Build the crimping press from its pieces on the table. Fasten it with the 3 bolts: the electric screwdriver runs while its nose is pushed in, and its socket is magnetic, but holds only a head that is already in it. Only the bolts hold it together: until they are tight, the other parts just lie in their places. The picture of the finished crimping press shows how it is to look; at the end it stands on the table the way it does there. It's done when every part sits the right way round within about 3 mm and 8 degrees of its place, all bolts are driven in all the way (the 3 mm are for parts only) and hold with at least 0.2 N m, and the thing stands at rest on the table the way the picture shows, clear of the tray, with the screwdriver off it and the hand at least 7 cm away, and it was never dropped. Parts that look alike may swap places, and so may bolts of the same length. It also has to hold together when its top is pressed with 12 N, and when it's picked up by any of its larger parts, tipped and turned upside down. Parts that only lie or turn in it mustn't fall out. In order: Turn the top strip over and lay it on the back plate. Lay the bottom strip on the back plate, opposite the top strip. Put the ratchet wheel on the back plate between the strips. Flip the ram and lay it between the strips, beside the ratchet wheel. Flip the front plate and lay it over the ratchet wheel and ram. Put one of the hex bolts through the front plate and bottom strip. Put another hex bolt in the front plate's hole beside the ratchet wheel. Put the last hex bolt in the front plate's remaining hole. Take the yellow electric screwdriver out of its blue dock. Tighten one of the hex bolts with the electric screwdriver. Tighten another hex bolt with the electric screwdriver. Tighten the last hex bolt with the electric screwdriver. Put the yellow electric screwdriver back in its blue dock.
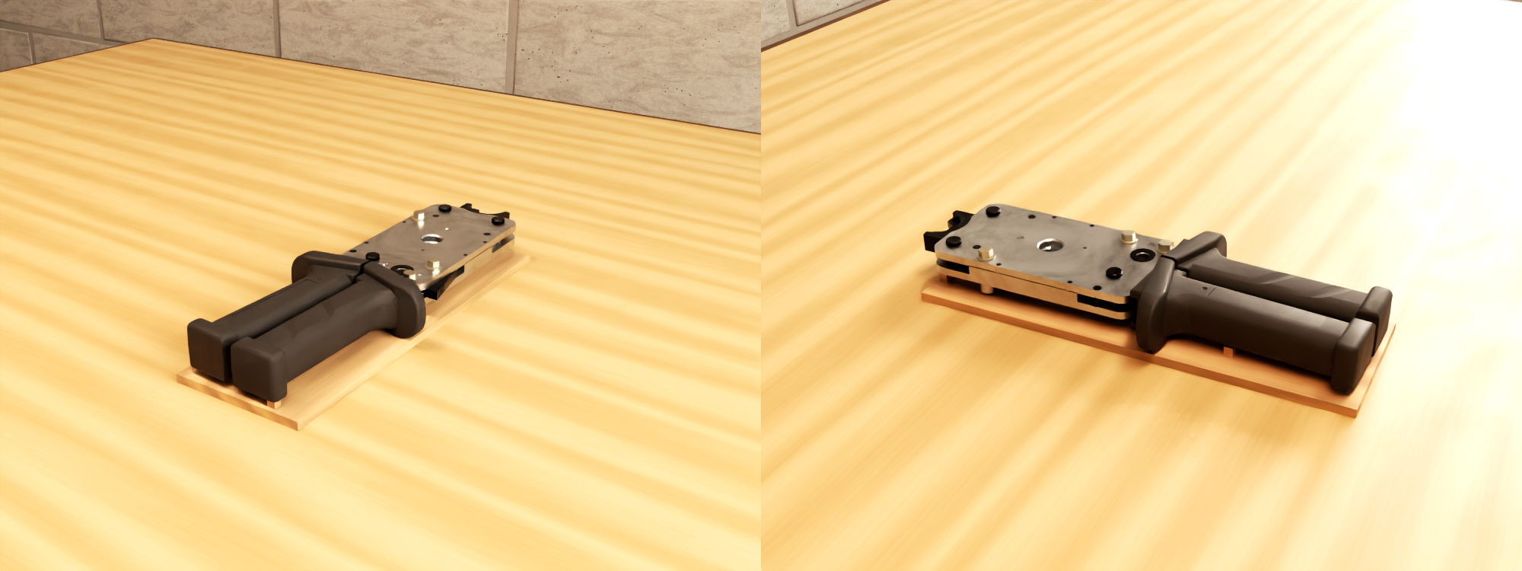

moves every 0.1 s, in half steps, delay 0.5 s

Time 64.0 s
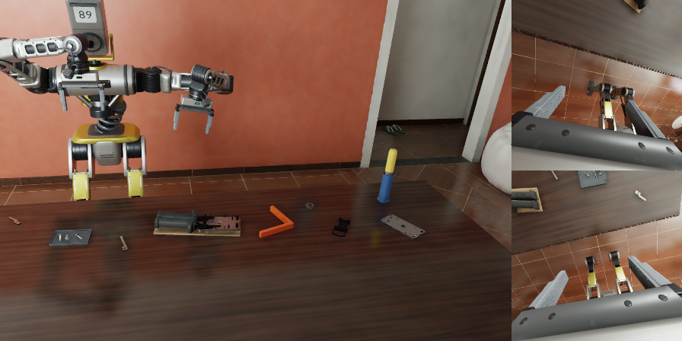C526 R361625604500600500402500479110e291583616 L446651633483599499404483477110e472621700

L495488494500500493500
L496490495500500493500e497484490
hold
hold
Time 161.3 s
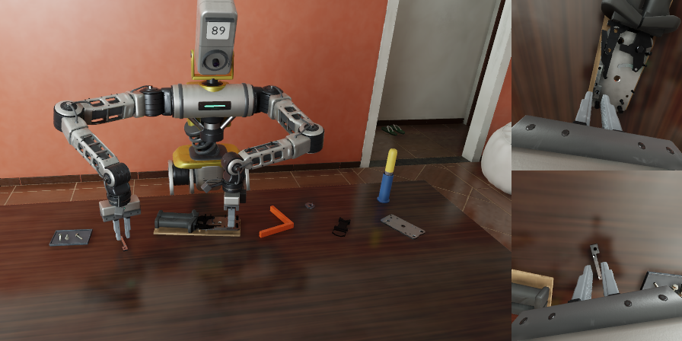C526 R407704532499600500413499452017e358622578 L490699552500600499498501600017e553634586

hold
hold
R500504500500500500483
hold
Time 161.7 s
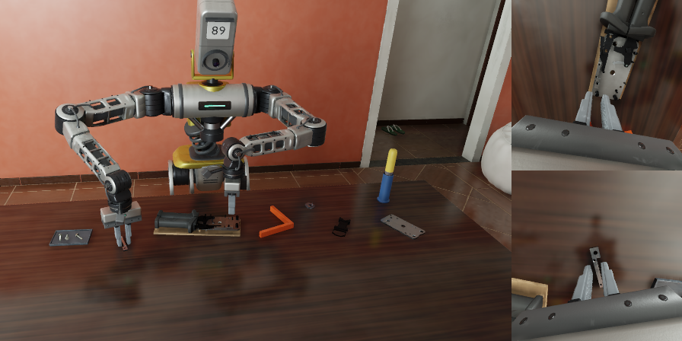C526 R407709532500600500413499451017e359624577 L490687553500600499498501600017e554628586

hold
hold
hold
hold
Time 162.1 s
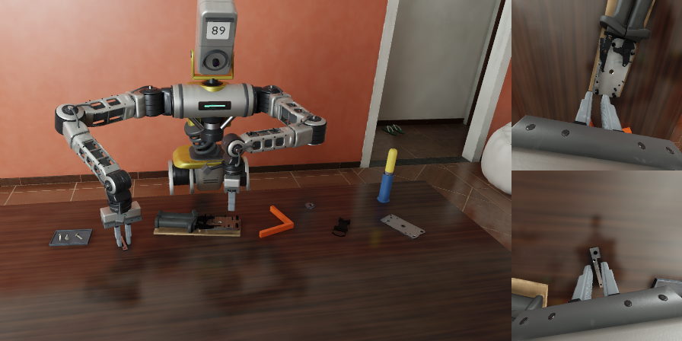C526 R407709532500600500413500452017e359624577 L490685553500600499498501600017e554627586

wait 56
R497500500 L507500498500502500539
R498484499 L525496494500508500500
R503464500500496500500 L547492490500518500500
R513440502500486500500 L573486493500528500500
R527428510500476500500e499472502 L591482499502534501500e564484541
R546428522500472500500 L597478508502536501500
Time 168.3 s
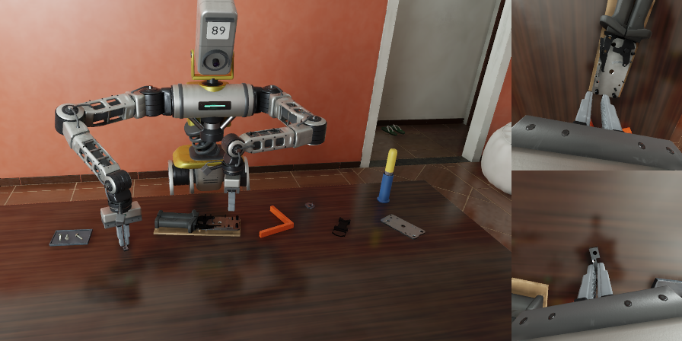C526 R407709532500600500413500452005e359624577 L490685552500600499498501600017e554627586

R563434532500468500500 L598478516500538500500
R574446541502468501500 L595480524498538499500
R582454544502468501500e534474471 L593482530501538498500
R588462543500468500500 L593484540501538498500e557490570
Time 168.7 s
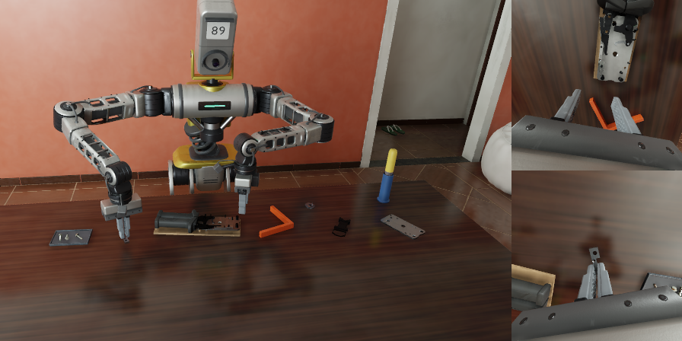C526 R408700532500600500416500446005e358622578 L502683551500600500514500599056e561626590

R590468540500468500500 L592486547500538500500
R590474543501468498500 L591490556500538500500
R589482545501466498500 L586498562501538498500
R592486541501468498500 L579502567501538498500
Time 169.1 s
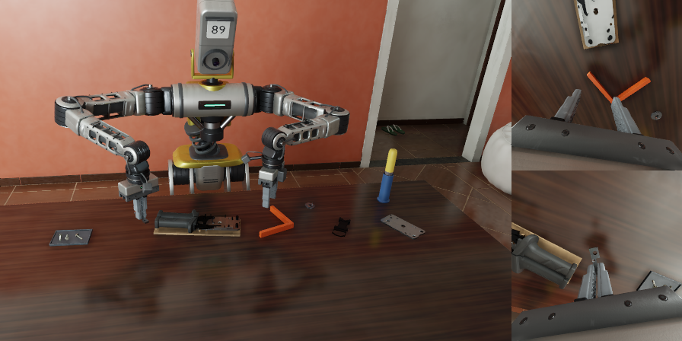C526 R422687540499600500431499428005e360617575 L523678555499600499540501592056e575623602

R592492541500468500500 L572510574501538498500
R592500541500468500500e587492468 L565524577501538498500
R592508541500468500500 L555536579502538501500
R590520540501468498500 L543546580502538501500
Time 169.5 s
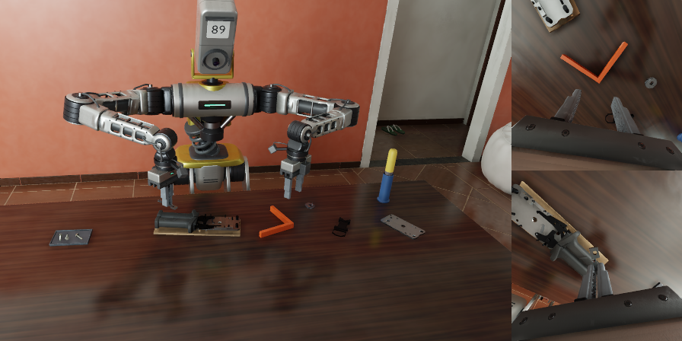C526 R441680549500600500450499413005e371611567 L542676566499600500564501577056e587622619

R586534539501468498500 L529556577501538498500
R569554535500468500500e581526486 L516566572501538498500
R550564527500472500500 L508564563500534500500
R526558515500480497500 L500552543500522500500
